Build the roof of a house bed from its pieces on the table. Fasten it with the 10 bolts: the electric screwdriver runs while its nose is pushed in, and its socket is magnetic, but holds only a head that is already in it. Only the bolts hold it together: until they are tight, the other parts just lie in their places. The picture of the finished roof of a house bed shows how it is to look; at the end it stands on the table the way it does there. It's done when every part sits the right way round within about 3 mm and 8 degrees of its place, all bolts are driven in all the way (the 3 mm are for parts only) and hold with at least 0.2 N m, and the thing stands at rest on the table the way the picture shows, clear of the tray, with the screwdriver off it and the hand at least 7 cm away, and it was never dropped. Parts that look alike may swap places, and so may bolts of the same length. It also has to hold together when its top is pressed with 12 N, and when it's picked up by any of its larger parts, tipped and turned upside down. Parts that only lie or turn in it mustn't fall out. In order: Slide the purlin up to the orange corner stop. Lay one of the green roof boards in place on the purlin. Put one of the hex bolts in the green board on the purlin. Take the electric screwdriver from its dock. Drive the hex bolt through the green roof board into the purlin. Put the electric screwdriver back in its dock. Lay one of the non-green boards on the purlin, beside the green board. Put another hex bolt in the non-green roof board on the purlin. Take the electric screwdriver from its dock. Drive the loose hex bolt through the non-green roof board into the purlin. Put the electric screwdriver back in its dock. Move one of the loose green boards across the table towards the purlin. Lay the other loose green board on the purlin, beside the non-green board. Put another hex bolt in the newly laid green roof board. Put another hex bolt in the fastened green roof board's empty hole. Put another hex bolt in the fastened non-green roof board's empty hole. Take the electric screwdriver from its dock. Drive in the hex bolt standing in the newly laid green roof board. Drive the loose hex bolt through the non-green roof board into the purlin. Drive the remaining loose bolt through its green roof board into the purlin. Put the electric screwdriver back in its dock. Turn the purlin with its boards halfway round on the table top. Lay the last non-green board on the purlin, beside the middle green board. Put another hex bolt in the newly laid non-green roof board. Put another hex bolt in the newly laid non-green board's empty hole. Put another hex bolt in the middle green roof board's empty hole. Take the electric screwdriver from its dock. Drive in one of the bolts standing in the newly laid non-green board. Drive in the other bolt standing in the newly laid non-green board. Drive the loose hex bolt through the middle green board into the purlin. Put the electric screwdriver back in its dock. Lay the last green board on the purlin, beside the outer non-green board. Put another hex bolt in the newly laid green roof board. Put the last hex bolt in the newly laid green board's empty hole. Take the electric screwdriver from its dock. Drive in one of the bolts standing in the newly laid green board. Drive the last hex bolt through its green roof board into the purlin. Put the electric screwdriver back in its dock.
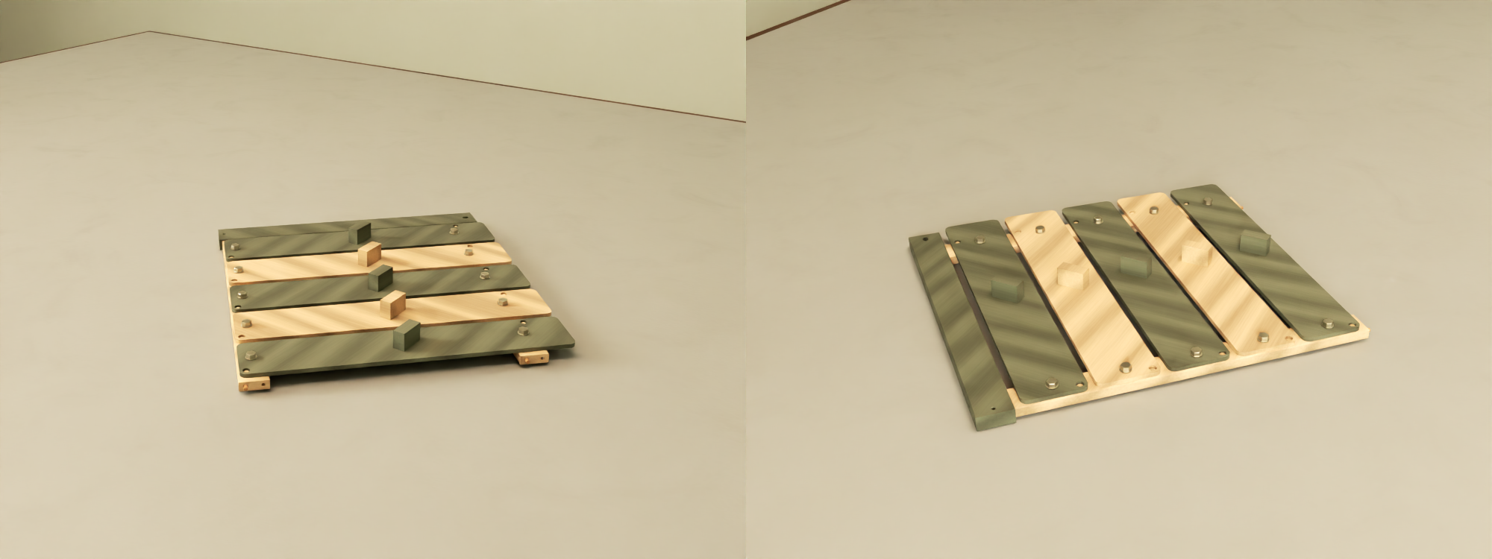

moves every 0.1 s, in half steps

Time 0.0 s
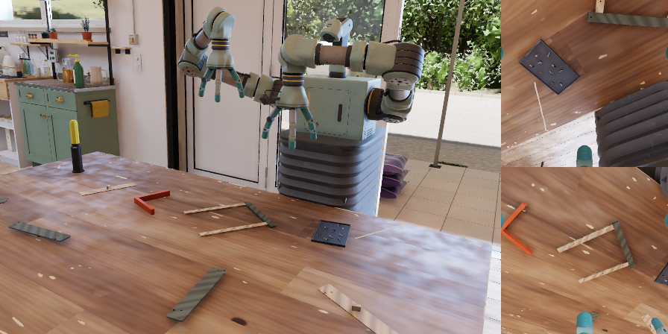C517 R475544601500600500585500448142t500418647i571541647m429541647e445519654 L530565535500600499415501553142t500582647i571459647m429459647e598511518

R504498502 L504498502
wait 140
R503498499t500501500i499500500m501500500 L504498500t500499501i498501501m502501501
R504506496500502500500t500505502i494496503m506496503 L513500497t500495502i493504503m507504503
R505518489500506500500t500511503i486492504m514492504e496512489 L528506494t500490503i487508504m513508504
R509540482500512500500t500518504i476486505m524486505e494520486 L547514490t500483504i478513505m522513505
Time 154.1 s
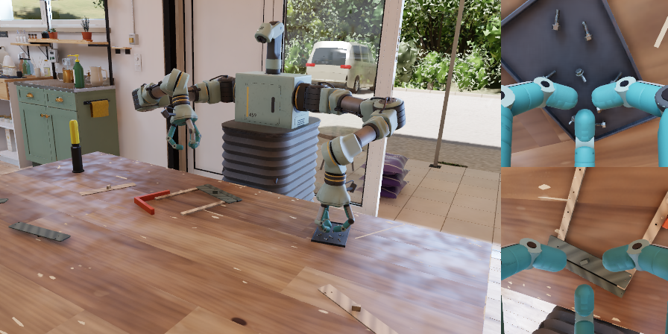C517 R448589589520591463456542579034t500475632i522513633m479512632e395558663 L561631523500600501594500465015t500516632i513492632m487493632e610551570

L512502511
L510504512
L508504511
L505506507
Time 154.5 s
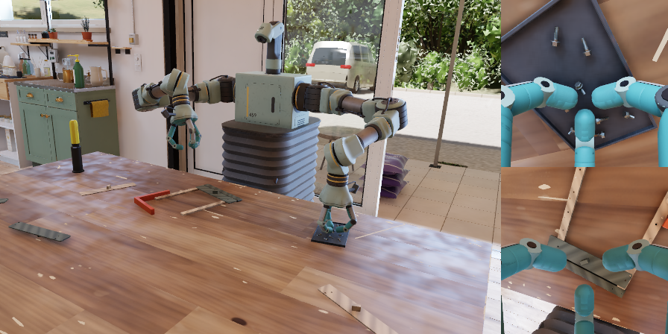C517 R448589589520591463456542579034t500475632i522513633m479512632e395558663 L563633524500600501594500465015t500516632i513492632m487493632e612552571

L503506504
L499506502
L498502504
L498500504
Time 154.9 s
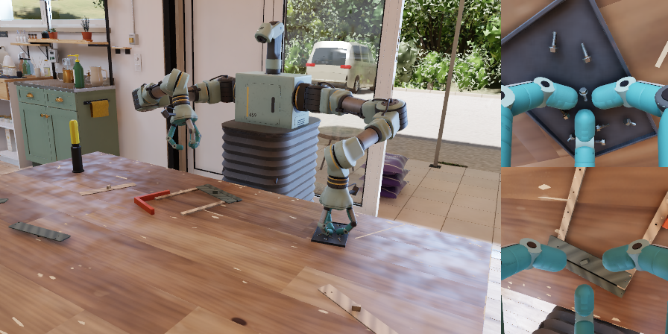C517 R448589589520591463456542579034t500475632i522513633m479512632e395558663 L564634524500600501594500465015t500516632i513492632m487493632e612553571

hold
hold
Lt500495500i496503500m504502500
hold
L501496503t500495500i496503500m504502500
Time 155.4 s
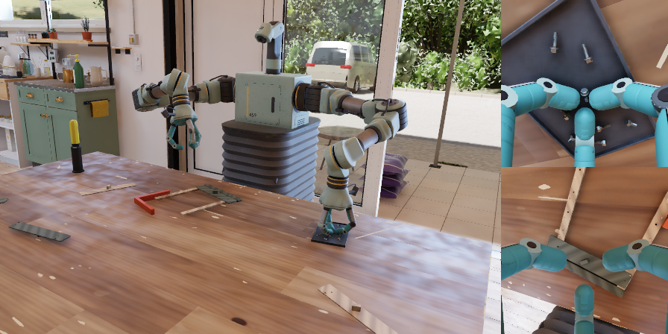C517 R448589589520591463456542579034t500475632i522513633m479512632e395558663 L564634525500600501594500465011t500513632i512493632m488494632e612553571

L501492503t500496500i496502500m504502500
L501488503t500496500i496502500m504502500
L499482502t500496500i496502500m504502500
L499476502t500495500i496502500m504502500
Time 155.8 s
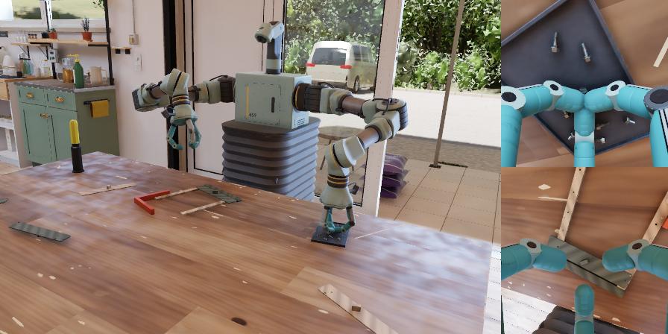C517 R448589589520591463456542579034t500475632i522513633m479512632e395558663 L564633525500600501594500465000t500508633i507496633m493496633e613552571

L499470502t500499499i498501498m502501498
L499472502
Lt500497498i496503497m504502497
hold
